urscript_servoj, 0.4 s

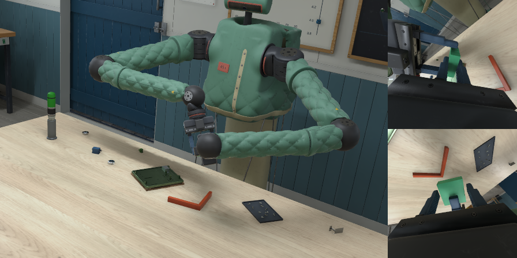R joints 81 21 -90 113 66 -63 57, 657 203 196, 21 47 -85, -66 72 23, 66. L joints 70 50 -78 95 137 -99 7, 672 217 198, -72 -50 -48, 23 48 -85, 19. Torso joints 668. Base. Camera 2083 1066 898, -79 -51 -35, -57 82 9
servoj([1.4204, 0.3618, -1.5641, 1.9705, 1.1547, -1.0951, 0.9886]) # right
rq_move(103) # right
servoj([1.2213, 0.8770, -1.3607, 1.6553, 2.3885, -1.7227, 0.1279]) # left
rq_move(212) # left
set_torso([0.668])
set_base([0.000, 0.000, 0.0000])

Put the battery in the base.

rq_move(147) # right
servoj([1.2211, 0.8765, -1.3602, 1.6540, 2.3911, -1.7238, 0.1281]) # left
rq_move(229) # left
set_base([0.000, 0.000, -0.0002])
